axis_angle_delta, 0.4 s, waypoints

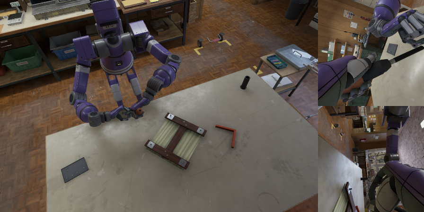R 529 -43 166, 41 71 -57, -67 66 34, 0, tips 18 40 106, 19 52 108, 6 44 65, -10 42 57. L 664 -18 279, 62 -19 -76, 10 98 -16, 0, tips 65 -96 79, 21 -30 73, 6 -26 66, -11 -26 62. Base. Camera 1226 -67 1119, -59 18 -79, 35 93 -5

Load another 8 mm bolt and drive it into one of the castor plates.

right position: 0.1 0.2 0.0; rotation: -0.71 0.45 -0.53 0.1; thumb: 0.1 0.3 -0.1; index: 0.1 -0.3 -0.2; middle: 0.0 0.0 0.0; ring: 0.0 0.0 0.0
left position: -0.1 0.0 0.1; rotation: 0.08 0.99 -0.09 0.2; thumb: -0.1 0.0 0.1; index: 0.0 -0.1 -0.4; middle: 0.0 -0.3 -0.6; ring: 0.0 -0.4 -0.4
base: 0.0 0.0 0.0
